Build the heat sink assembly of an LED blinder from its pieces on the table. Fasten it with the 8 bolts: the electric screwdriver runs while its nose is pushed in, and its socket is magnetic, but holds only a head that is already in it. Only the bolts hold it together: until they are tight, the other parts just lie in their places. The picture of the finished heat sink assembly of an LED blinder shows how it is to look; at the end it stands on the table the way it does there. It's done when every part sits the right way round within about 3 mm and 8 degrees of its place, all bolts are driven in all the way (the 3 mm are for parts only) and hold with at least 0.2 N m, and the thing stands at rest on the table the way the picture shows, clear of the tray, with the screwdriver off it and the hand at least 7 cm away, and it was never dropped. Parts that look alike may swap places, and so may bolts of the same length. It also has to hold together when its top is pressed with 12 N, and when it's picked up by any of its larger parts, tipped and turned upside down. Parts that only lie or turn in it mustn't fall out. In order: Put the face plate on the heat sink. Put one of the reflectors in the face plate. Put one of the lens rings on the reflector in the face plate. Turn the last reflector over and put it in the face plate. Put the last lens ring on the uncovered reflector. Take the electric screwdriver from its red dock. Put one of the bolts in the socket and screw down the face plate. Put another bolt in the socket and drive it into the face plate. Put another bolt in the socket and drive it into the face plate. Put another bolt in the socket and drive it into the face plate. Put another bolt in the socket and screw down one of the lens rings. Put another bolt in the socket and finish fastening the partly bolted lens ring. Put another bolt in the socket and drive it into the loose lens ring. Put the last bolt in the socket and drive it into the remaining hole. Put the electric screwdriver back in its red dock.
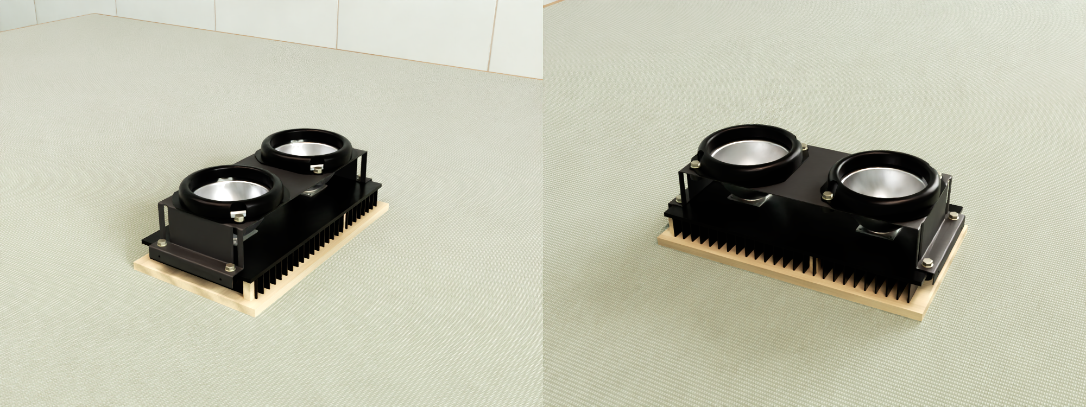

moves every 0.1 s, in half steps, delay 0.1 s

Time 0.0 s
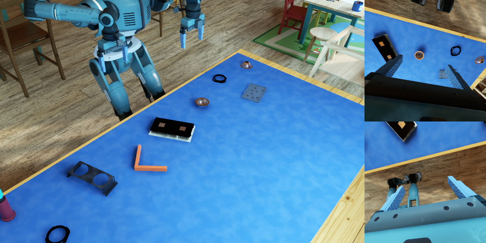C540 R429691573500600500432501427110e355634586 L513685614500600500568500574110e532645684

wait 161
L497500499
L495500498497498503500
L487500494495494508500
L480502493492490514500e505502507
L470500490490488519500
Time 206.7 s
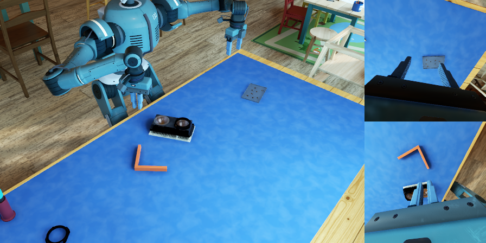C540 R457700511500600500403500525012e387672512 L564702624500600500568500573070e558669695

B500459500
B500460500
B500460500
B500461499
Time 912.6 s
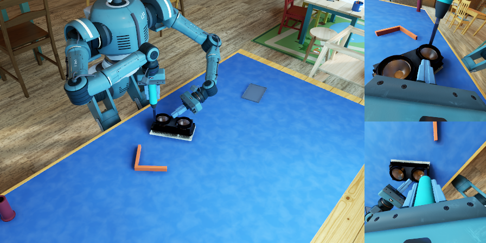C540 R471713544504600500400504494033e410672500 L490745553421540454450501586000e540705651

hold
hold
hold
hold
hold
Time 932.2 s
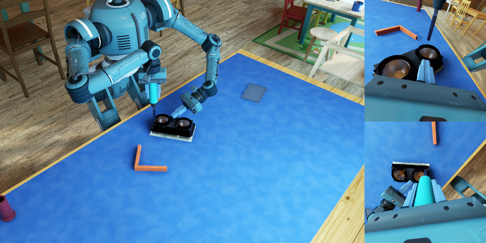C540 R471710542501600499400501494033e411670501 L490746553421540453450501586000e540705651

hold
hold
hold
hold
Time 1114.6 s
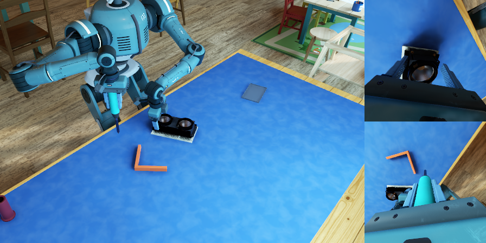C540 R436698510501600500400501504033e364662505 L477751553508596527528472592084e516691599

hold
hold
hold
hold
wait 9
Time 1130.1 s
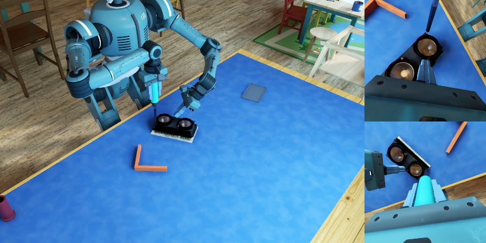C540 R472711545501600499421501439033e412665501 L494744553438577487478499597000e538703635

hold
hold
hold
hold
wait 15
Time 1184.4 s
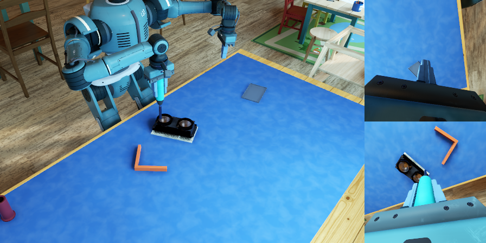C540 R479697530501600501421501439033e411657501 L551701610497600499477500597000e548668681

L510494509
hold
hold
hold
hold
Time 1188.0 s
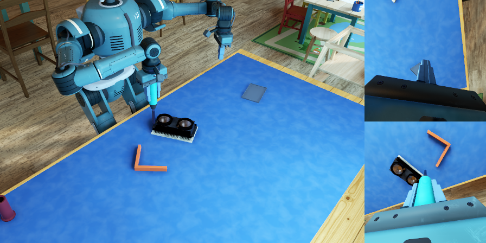C540 R472697522500600501421501439033e405657494 L546700604500600500477500597000e541667677

B501466500
B500464500
B500462500
B500461500
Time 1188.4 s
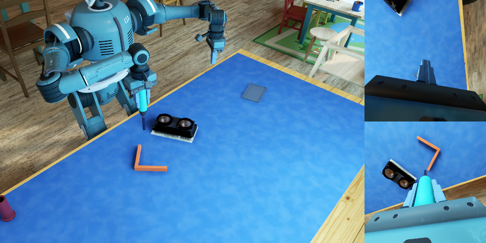C540 R463697512500600501421501439033e396657483 L538700595500600500477500597000e532667666

B500461500
B501462500
B501463500
B500464500
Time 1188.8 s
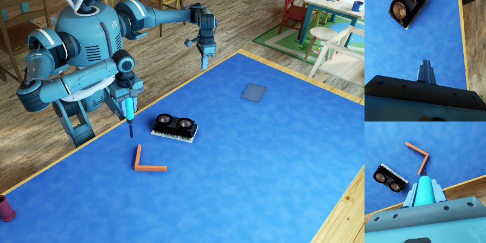C540 R451697499501600501421501439033e384657471 L525700582500600500477500597000e521667654

B500467500
B500470500
B501473500
B500476500
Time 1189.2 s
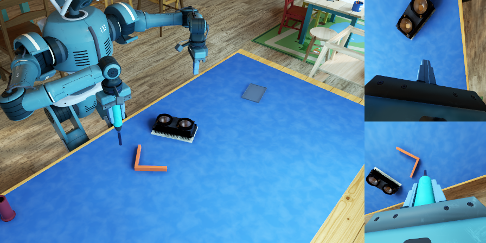C540 R441697489501600501421501439033e375657461 L516700572500600500477500597000e511667644

B500480500
B500485500
B500490500
hold
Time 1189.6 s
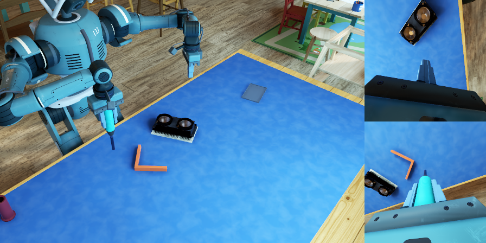C540 R436697484501600501421501439033e369657455 L510700566500600500477500597000e505667638

hold
hold
hold
hold
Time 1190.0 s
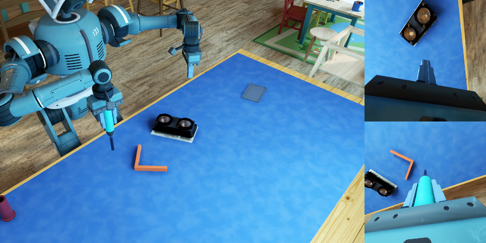C540 R436697483500600501421501439033e368657454 L510700566500600500477500597000e504667637

hold
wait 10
R495498498500502500500
R486496492500504500500
R469492482500508500500
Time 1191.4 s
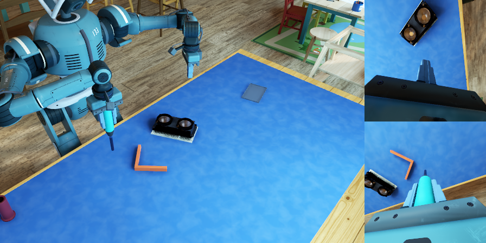C540 R435697483500600501421501439033e368657454 L510700566500600500477500597000e504667637

R450486470500512500500
R433484459500516500500
R421486456500518500500
R416486453498520501500
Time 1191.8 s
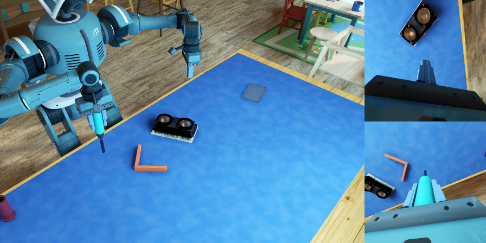C540 R426695477501600501416501446033e357657452 L510700566500600500477500597000e504667637

R416488453499522503500
R417488451501522502500
R419488450500522500500
R417488451498522501500
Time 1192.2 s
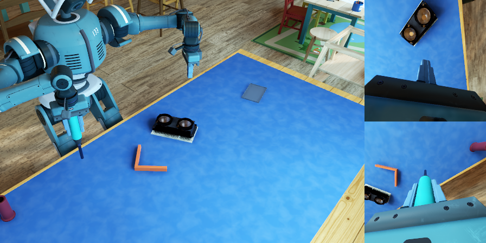C540 R410693469500600500409500458033e337658454 L510700566500600500477500597000e504667637

R416488453498522501500
R415488451500520500500
R417490451500520500500
R417492451501522502500
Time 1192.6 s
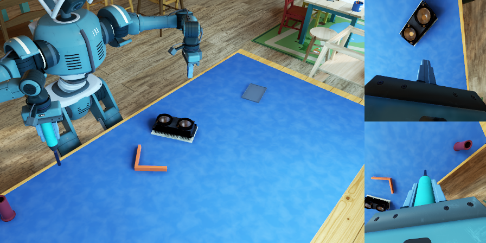C540 R390691457501600500403501474033e319659460 L510700566500600500477500597000e504667637

R417494453499522503500
R417496453498522501500
R415498451498522501500
R415502451500522500500
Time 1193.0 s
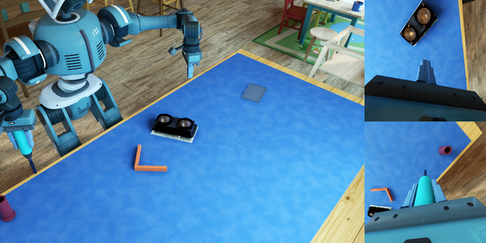C540 R373690447500600499401500490033e305660468 L510700566500600500477500597000e504667637

R417504453500520500500
R422510453498520501500
R425520456498518501500e469508531
R442532467498514501500
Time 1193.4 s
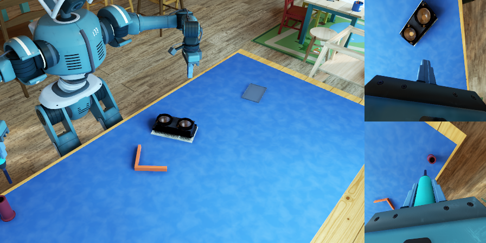C540 R357691438500600499400500503033e296661476 L510700566500600500477500597000e504667637

R464538478500510500500
R485532489
R496520495
R502508499
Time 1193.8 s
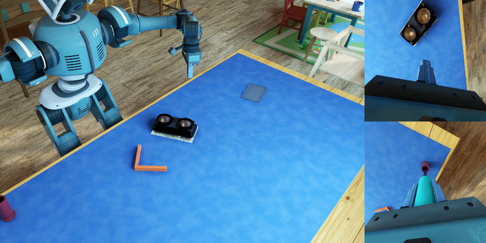C540 R346699431500600499401500513033e292662480 L510700566500600500477500597000e504668637

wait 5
R500498500
hold
hold
hold
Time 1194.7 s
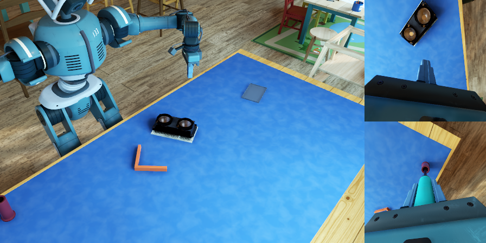C540 R346700431500600499401500513033e292662480 L510700566500600500477500597000e504668637

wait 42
R500504500
R498512501
R498526501
R500538500
R500546500
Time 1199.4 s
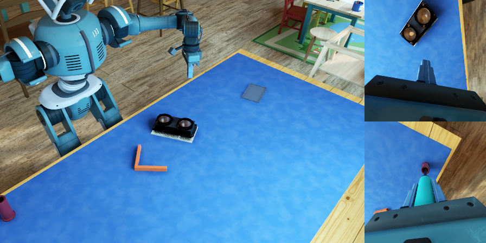C540 R346703431500600499401500513033e291662481 L510700566500600500477500597000e504668637

R501548502
R501548502e497506503
R500548500 Le499494503
R500548500e500504500
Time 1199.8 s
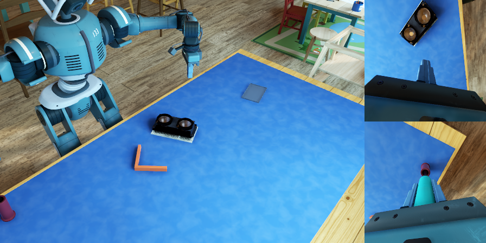C540 R346714431500600499401500513033e291662482 L510700566500600500477500597000e504668637

R500544500 Le499494503
R501536502e500510500
R500518500 Le499492503
R499512503e498510501
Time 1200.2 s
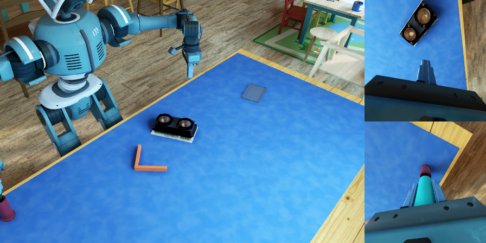C540 R346722431500600499401500513033e291661482 L510700566500600500477500597000e504668637

Le499492503
Re498512501
Le501492502
hold
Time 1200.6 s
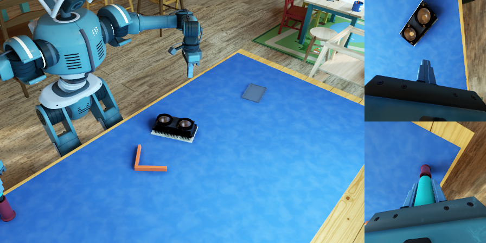C540 R347724431500600499401501513033e291661482 L510700565500600499477501597000e504667637

hold
hold
hold
hold
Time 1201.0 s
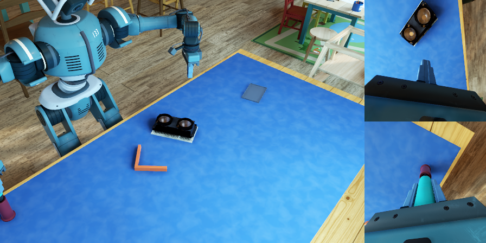C540 R346725431500600499401500513033e291663482 L510700566500600500477500597000e504667637

R500500500
R499504498
R499506498
R498508501
R498508501
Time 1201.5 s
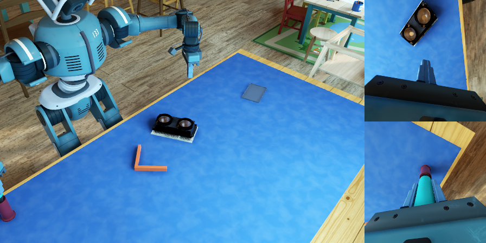C540 R346726431500600499401500513033e291663482 L510700566500600500477500597000e504667637

R498508501
hold
R500498500
hold
hold
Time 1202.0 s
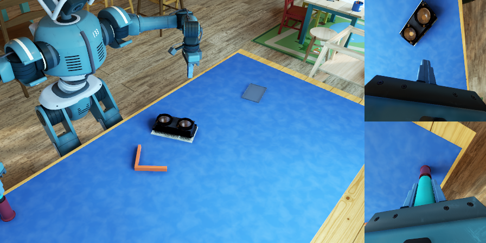C540 R346727431500600499401501513033e291663482 L510700566500600500477500597000e504667637

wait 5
R500500500498500501527
hold
hold
hold
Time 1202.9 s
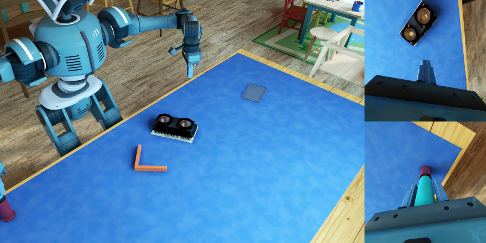C540 R346727431500600498401500513045e291663482 L510700566500600500477500597000e504667637

hold
hold
R500496500
R500488500
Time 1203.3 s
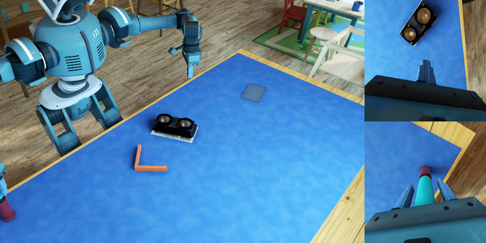C540 R346727431500600498401500513060e291663482 L510700566500600500477500597000e504667637

R500474500
R498454501
R498438501
R500430500
